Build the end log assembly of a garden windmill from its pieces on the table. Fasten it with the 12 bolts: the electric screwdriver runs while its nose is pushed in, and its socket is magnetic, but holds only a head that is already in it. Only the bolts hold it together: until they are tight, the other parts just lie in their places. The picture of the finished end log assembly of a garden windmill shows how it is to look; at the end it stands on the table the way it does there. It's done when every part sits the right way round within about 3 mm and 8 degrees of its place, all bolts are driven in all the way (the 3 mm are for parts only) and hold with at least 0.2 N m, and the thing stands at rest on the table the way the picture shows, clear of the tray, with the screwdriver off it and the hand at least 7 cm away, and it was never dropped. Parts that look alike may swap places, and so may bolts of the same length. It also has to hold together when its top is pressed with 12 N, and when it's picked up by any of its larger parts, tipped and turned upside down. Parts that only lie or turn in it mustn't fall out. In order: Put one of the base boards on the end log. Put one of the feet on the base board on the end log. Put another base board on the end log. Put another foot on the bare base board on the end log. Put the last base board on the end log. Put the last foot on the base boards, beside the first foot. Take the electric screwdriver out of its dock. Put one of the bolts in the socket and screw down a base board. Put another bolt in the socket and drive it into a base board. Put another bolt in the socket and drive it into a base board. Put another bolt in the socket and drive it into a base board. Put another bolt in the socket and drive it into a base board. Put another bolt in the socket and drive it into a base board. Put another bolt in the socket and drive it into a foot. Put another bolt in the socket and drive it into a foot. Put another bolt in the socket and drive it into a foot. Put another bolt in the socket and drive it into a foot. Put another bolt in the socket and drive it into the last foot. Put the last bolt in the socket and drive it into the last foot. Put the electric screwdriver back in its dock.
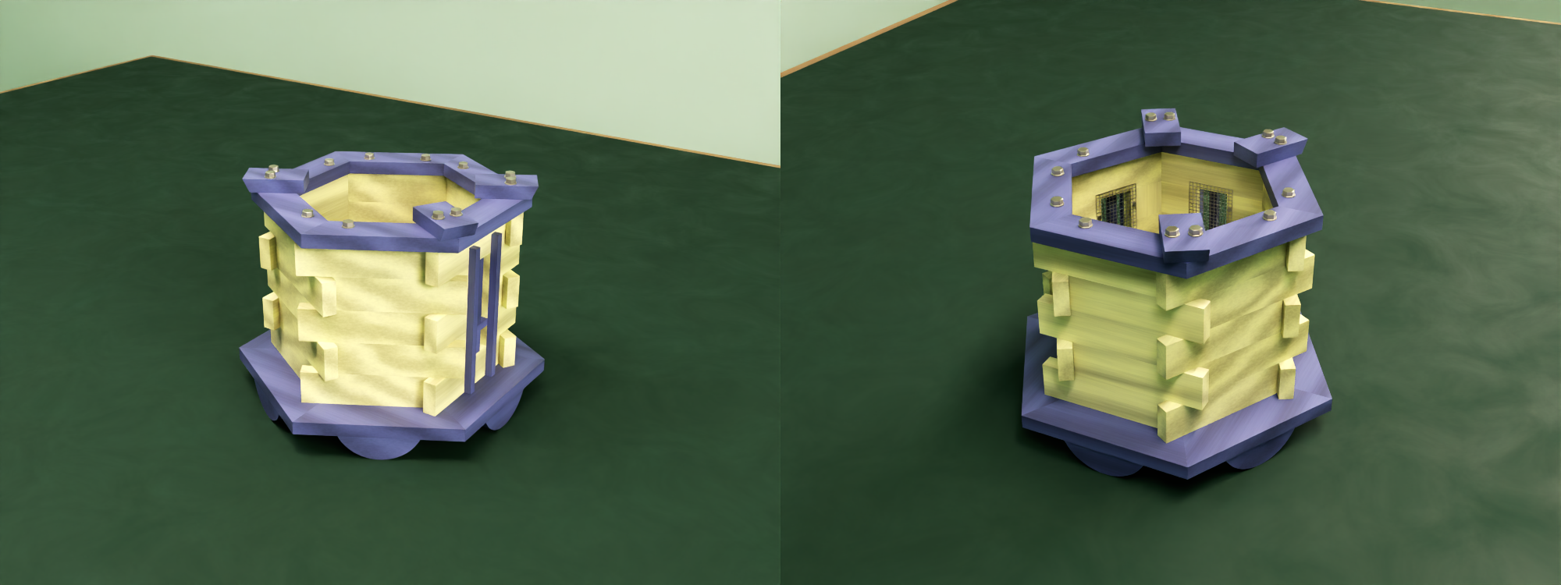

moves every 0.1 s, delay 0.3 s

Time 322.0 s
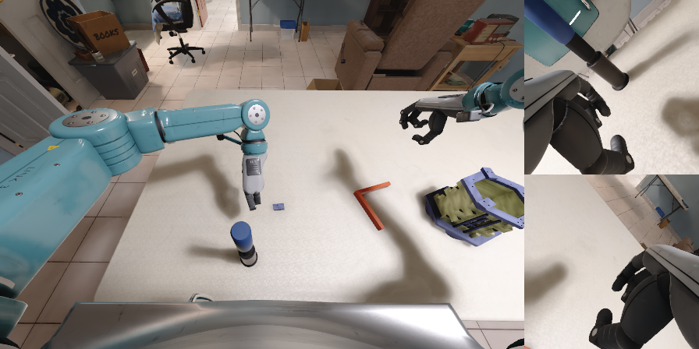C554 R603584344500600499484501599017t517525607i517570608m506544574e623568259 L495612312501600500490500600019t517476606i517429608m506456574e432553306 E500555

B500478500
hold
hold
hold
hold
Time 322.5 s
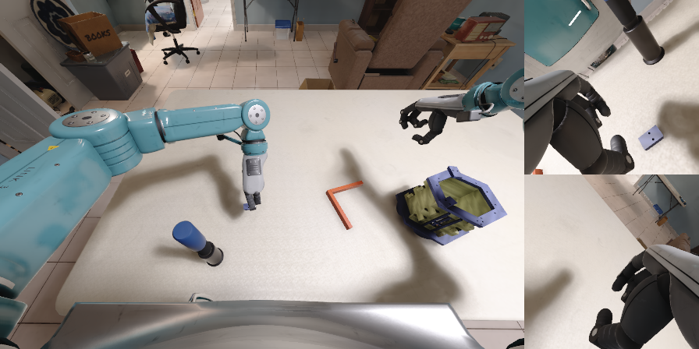C556 R601584341500600499484501599017t517525607i517570608m506544574e622567256 L492612309500600500490500600019t517476606i517429608m506456574e432553303 E500555

hold
hold
hold
hold
hold
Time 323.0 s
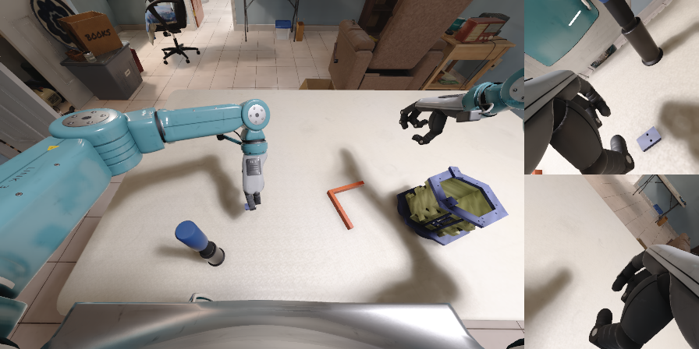C555 R599584341500600499484501599017t517525607i517570608m506544574e621568256 L491612309500600500490500600019t517476606i517429608m506456574e431553303 E500555

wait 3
L500504500
L500510500
L499519500
L498525500
L498528499
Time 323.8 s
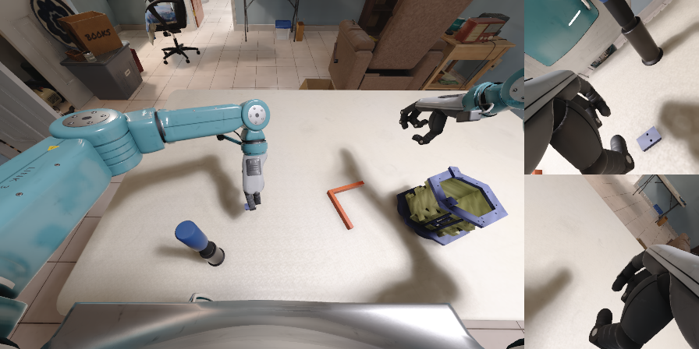C555 R599584341500600499484501599017t517525607i517570608m506544574e621568256 L491613309500600500490500600019t517476606i517429608m506456574e431555303 E500555

L500526499
L501520500
L501512500
L500505500
hold
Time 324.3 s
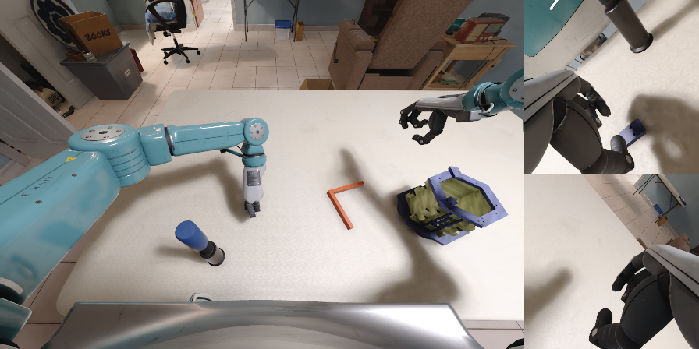C555 R599584341500600499484501599017t517525607i517570608m506544574e622568256 L491626308500600500490500600019t517476606i517429608m506456574e433562301 E500555

hold
hold
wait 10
L499502501
L497503502
L497502502500501500500
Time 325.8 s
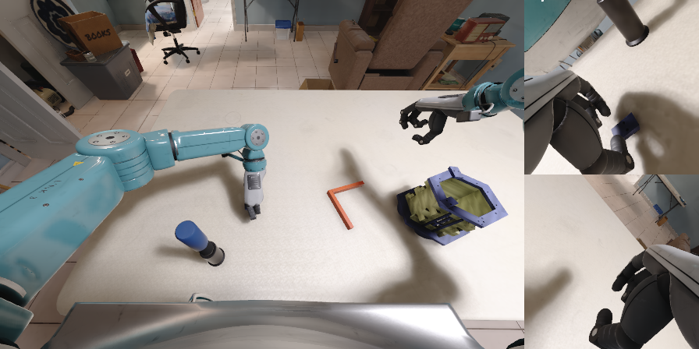C555 R599584341500600499484501599017t517525607i517570608m506544574e621568256 L491628308500600500490500600019t517476606i517429608m506456574e433562301 E500555

L498502501
L500503500
L500504500
L500504500
L500504500
